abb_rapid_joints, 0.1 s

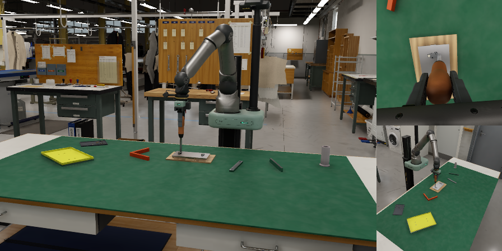R joints -5 34 -32 109 26 44 -131, 501 -171 170, 1 -1 -100, -100 0 -1, 34. Torso joints 541. Base. Camera 2296 301 532, -95 -23 -20, -24 97 1
MoveAbsJ [-5.0,34.2,-32.2,108.7,25.6,43.6,-131.4], vmax, fine, tool0;
g_MoveTo 34.1;
Set_torso [540.9];
Set_base [0.0,0.0,0.0];

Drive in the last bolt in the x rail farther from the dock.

MoveAbsJ [-5.2,31.9,-31.8,112.5,26.5,39.0,-132.6], vmax, fine, tool0;
g_MoveTo 0.4;
Set_base [0.0,-0.3,0.0];
